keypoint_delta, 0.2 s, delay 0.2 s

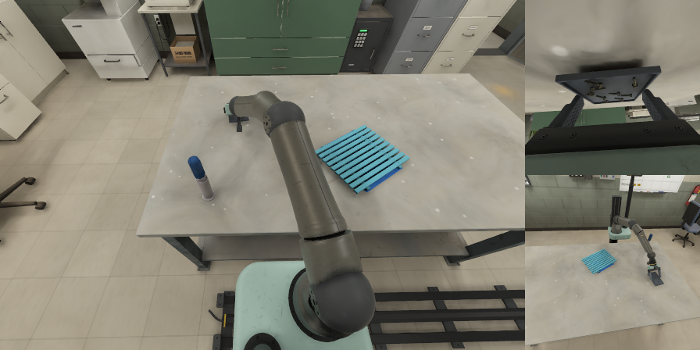R -124 642 843, -14 64 75, -98 -1 -18, 96. Base. Camera 672, 0 82 57, 100 0 0

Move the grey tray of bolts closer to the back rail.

R541496453492500497511500502
